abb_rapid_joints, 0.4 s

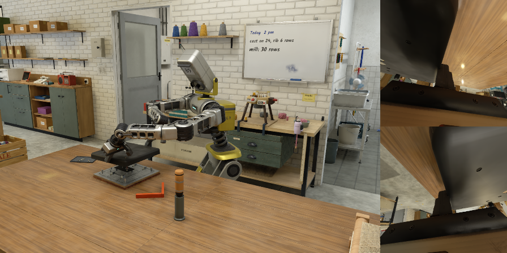R joints 86 -8 -94 88 64 -115 140, 412 39 136, 39 -43 -81, 75 66 1, 0. L joints 82 43 -82 65 103 -59 -33, 629 227 139, 36 -46 -81, 76 64 -3, 0. Torso joints 351. Base. Camera 597 1740 666, -25 -94 -24, -97 25 0
T_ROB_R: MoveAbsJ [86.2,-8.1,-93.9,87.7,64.1,-115.0,140.5], vmax, fine, tool0;
T_ROB_R: g_MoveTo 0.0;
T_ROB_L: MoveAbsJ [81.5,43.0,-81.9,65.2,103.4,-59.0,-33.4], vmax, fine, tool0;
T_ROB_L: g_MoveTo 0.0;
Set_torso [351.5];
Set_base [0.0,0.0,0.0];

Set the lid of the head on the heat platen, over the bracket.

T_ROB_R: MoveAbsJ [87.7,-12.2,-101.6,82.6,66.5,-107.2,144.8], vmax, fine, tool0;
T_ROB_L: MoveAbsJ [77.3,40.8,-80.8,61.5,106.2,-58.6,-40.8], vmax, fine, tool0;
T_ROB_L: g_MoveTo 0.4;
Set_torso [353.5];
Set_base [-0.3,0.1,0.0];
